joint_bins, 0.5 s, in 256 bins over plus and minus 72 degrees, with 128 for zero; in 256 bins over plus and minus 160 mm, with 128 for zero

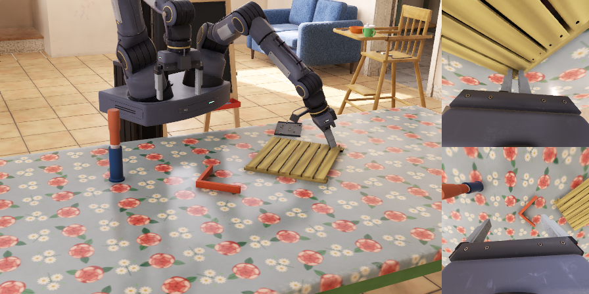R joints 16 14 2 93 -21 69 13, 433 -372 1022, 0 0 -100, 34 94 0, 110. L joints -32 79 -44 65 2 37 67, 655 139 791, 29 32 -90, -75 66 -1, 12. Torso joints 508. Base. Camera 1514 -1470 1446, -60 72 -36, 76 65 2

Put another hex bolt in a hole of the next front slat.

128 128 128 128 128 128 128 255 126 124 128 131 127 129 127 28 128 128 128 128
